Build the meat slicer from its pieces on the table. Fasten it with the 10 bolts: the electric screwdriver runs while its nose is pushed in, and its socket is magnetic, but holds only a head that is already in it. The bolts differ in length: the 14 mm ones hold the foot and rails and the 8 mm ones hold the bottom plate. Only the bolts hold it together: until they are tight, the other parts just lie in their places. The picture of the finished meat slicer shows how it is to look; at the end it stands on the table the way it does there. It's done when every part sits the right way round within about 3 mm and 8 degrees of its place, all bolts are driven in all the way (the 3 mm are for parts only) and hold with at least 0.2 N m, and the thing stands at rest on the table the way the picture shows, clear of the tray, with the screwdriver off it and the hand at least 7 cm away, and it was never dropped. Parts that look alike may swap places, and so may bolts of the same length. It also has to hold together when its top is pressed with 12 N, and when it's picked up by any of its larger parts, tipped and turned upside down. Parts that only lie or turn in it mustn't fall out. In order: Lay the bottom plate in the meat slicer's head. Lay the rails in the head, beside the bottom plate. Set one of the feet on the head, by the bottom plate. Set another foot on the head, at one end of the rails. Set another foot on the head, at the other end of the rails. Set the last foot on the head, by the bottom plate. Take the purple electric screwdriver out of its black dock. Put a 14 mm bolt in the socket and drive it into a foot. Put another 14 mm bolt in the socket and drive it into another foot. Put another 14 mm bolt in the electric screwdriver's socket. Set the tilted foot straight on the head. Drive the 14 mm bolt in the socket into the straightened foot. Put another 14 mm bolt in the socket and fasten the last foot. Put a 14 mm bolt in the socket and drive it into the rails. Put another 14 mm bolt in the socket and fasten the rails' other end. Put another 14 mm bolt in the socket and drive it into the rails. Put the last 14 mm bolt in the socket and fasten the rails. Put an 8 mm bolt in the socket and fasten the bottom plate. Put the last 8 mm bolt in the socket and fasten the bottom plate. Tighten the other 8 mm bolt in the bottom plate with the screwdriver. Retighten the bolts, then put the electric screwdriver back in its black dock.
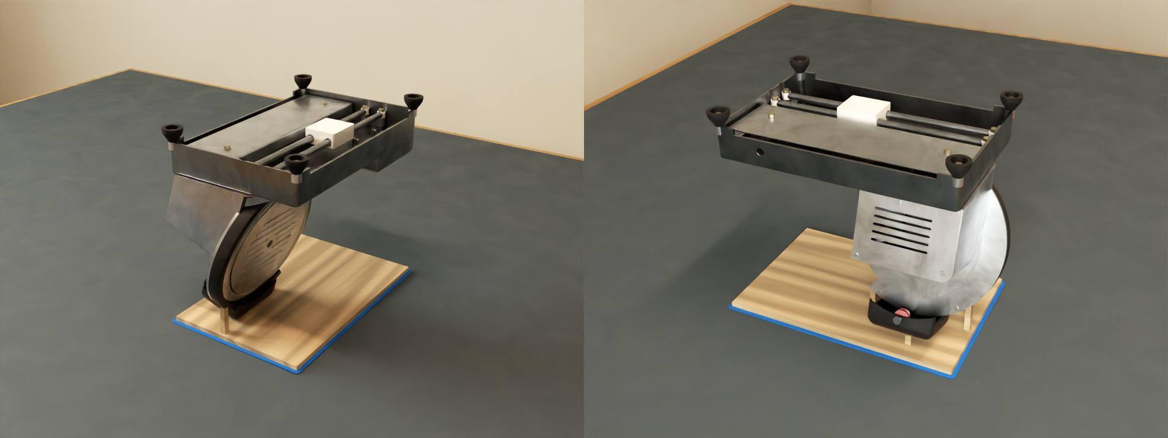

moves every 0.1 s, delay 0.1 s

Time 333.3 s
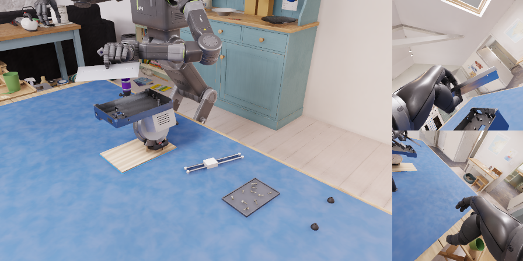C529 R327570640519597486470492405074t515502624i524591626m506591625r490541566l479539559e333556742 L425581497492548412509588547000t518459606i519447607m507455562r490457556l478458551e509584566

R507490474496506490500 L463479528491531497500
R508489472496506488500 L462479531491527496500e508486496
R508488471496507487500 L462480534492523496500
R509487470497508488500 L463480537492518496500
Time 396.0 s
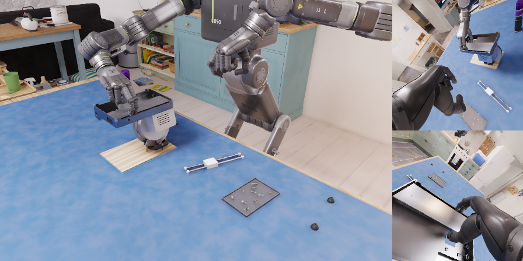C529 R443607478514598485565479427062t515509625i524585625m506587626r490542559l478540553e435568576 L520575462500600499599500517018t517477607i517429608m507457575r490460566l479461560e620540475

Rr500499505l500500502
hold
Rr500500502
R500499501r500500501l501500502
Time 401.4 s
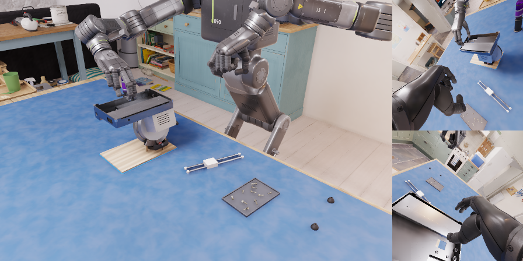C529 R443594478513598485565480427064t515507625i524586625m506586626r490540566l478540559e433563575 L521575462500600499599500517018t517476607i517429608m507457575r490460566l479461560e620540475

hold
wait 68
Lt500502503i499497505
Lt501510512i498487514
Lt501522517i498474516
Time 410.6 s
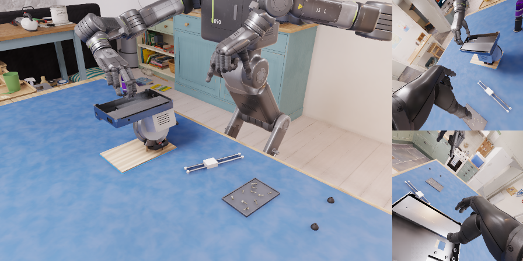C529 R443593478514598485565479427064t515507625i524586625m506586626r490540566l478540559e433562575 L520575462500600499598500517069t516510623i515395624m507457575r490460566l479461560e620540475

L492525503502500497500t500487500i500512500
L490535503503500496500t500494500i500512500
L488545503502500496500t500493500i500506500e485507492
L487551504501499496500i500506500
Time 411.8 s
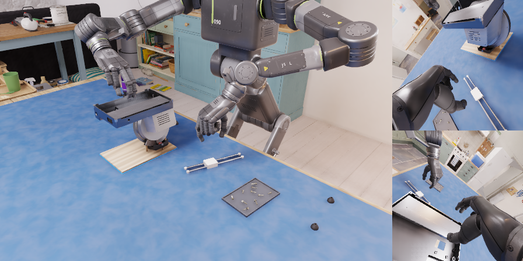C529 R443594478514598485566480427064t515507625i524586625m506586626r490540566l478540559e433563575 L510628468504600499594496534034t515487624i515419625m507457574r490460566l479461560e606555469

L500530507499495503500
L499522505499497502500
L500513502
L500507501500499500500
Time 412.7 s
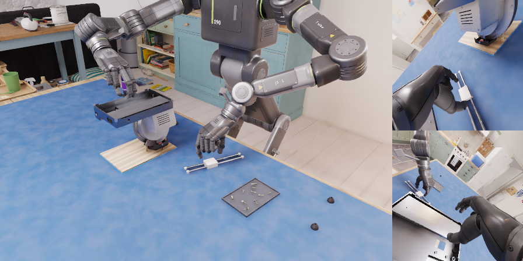C529 R443593478514598485565479427064t515507625i524586625m506586626r490540566l478540559e433562575 L509643471500600499591501542036t515488624i515418626m507457574r490460566l479461560e603564471

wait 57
L500500501
L500501501
L500504500
L501508500
L501511500
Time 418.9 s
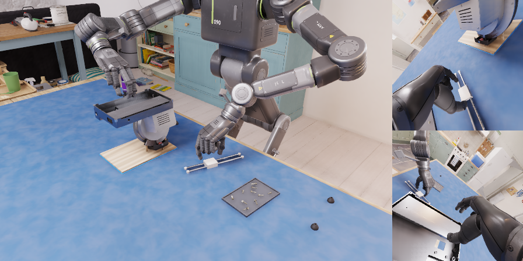C529 R443593478514598485566479427064t515507625i524586625m506586626r490540566l478540559e433562575 L509645471500600499591501542036t515488624i515418626m507457574r490460566l479461560e603564471

L501512500
L500510500
L500509501
L500507501
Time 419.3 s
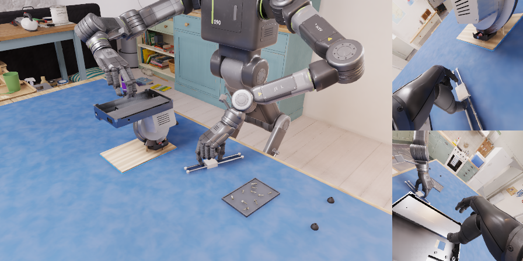C529 R443593478514598485565479427064t515507625i524586625m506586626r490540566l478540559e433562575 L510649471500600499591501542036t515488624i515418626m507457574r490460566l479461560e602567471

L500504501
L500502501
hold
hold
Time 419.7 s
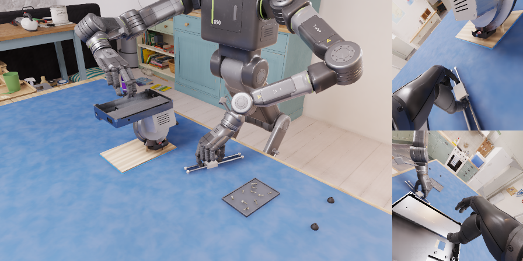C529 R443593478514598485566479427064t515507625i524586625m506586626r490540566l478540559e433562575 L510652471500600499591501542036t515488624i515418626m507457574r490460566l479461560e602568471

hold
Lt500494500i500505500
hold
Lt500494500i500505500
Lt500496500i500505500
Lt499497500i500505500
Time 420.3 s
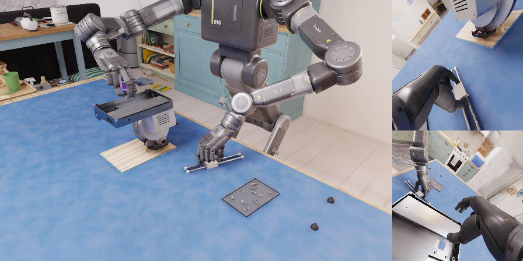C529 R443593478514598485565479427064t515507625i524586625m506586626r490540566l478540559e433562575 L510652471500600499591501542028t515483624i515422626m507457574r490460566l479461560e602568471

Lt499497500i500506500
Lt499496500i500506500
Lt500496500i500506500
Lt500499500i500501500
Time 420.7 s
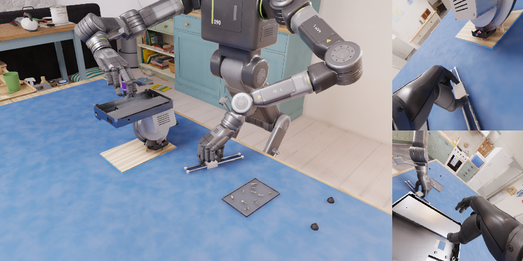C529 R443593478514598485566479427064t515507625i524586625m506586626r490540566l478540559e433562575 L510652471500600499591501542022t515480624i515429626m507457574r490460566l479461560e602568471

Lt500494499i501508498m500500499l500500499
Lt501486497i502515496m500500497r500500497l500500497
Lt501479495i503521494l501500497
Lm500500497r500500497
Li503521494m500500497r500500497l501499497
Lt501480495m500500497
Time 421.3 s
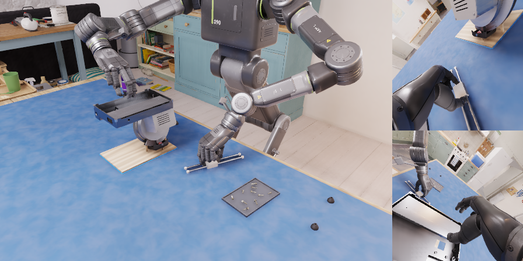C529 R443593478514598485566479427064t515507625i524586625m506586626r490540566l478540559e433562575 L510652471500600499591500542019t515478624i516431625m507457571r490460563l479461557e602568471

Li502520494m500500497r500500497
Lm500500497r500500497l500500498
Lm500500497l500500498
Lm500500497r500499497l500500498
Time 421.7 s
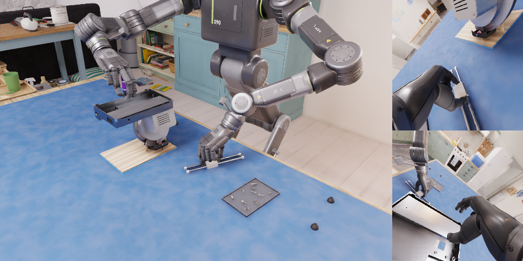C529 R443593478514598485566479427064t515507625i524586625m506586626r490540566l478540559e433562575 L510652471500600499591500542019t515479624i515431625m507457567r491460560l479460554e602568471

Lt502479495m500500497l500499498
Lm500499498
Lm500499498r499499499
Lm500499499l500499499
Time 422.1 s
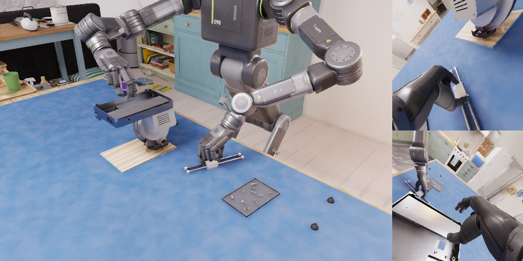C529 R443593478514598485566479427064t515507625i524586625m506586626r490540566l478540559e433562575 L510652471500600499591500542020t515479624i515431625m507456563r491459557l479459551e602568471

Lr499498499
hold
hold
hold
Lr500499500
hold
hold
hold
hold
hold
hold
hold
hold
hold
hold
hold
hold
hold
hold
hold
hold
hold
hold
hold
hold
hold
hold
hold
hold
Lt501479495
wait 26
R500498502 L500498501
R500495502 L500495501
R499491504500501500500 L500491501
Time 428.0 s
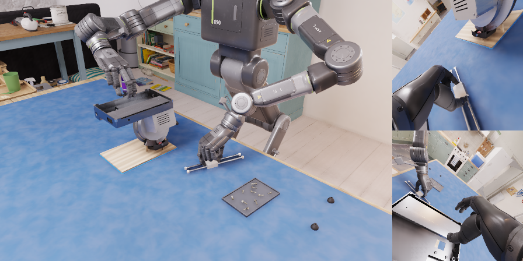C529 R443593478514598485566479427064t515507625i524586625m506586626r490540566l478540559e433562575 L510652471500600499591500542020t515479624i515431625m507455563r490457556l478458550e602568471

R497487509500502500500e493493508 L499484501499500500500
R495485515500503500500 L497477501498500501500
R492484524501506500500 L493469500496498502500
R490487532502509501500 L488464499494496502500
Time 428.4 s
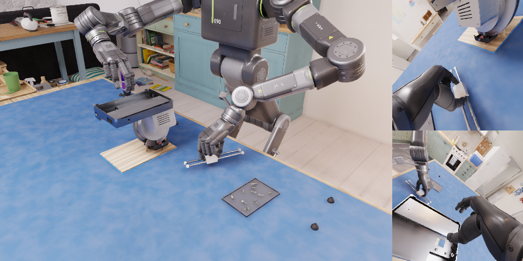C529 R441588481513598484563480425064t515507625i524586625m506586626r490540566l478540559e430560578 L509645470499600497590502543020t515479624i515431625m507455563r490457556l478458550e603565471

R488489540503511501500 L481458496491495503500
R487491545503512500500 L475455496490495504500e486496493
R487492547503513500500 L471454497492495505500
R487492548503513500500 L468453499494496505500
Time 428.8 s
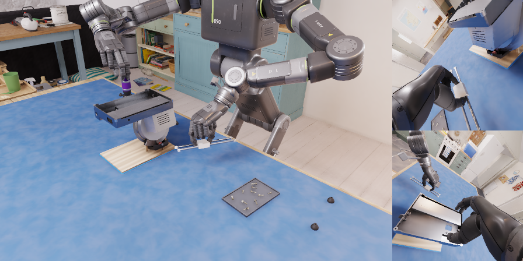C529 R436584497510599486551483415064t515507625i524586625m506586626r490540566l478540559e422561594 L501629468495599485587512548020t515479624i515431625m507455563r490457556l478458550e601564470

R486492549503514501500e487493551 L467453502497499504500
R485492549503514501500 L466455506499501503500
R485492549503514501500 L465457509503502503500
R486492549503514500500 L463459511505503502500e467488492
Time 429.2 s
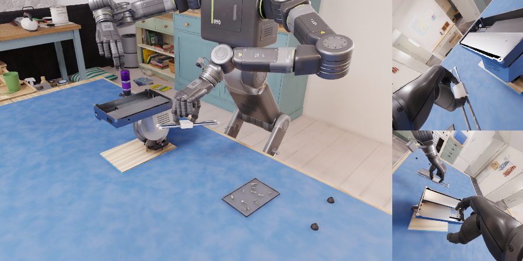C529 R430581516505599488534487407064t515507625i524586625m506586626r490540566l478540559e417559615 L487611469490598482586518549020t515479624i515431625m507455563r490457556l478458550e591562466

R485492550504514500500 L462461513507503501500
R485492551504514500500 L460465516507502500500
R485492552504514501500 L458471519508500499500
R485491553504515501500 L456477521508498498500
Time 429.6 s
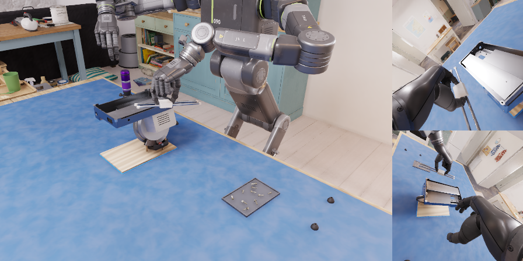C529 R424579536503600492514492401064t515507625i524586625m506586626r490540566l478540559e417556635 L471597474489599492587514548020t515479624i515431625m507455563r490457556l478458550e576558464

R484491554504516501500 L454484524506494497500e440494507
R485491553504516500500 L453492526504491496500
R487492548503514500500 L454499527502489495500
R489492540503511501500 L458505526501488495500
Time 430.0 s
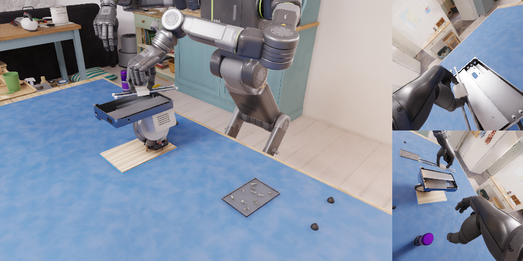C529 R417576557501600496493496400064t515507625i524586625m506586626r490540566l478540559e422550655 L453592484494600499583505556020t515479624i515431625m507455563r490457556l478458550e553556466

R493494529502508501500 L466511522500489496500
R496496518502505500500 L476515516499491497500e464502521
L488517509499494498500
L495515504
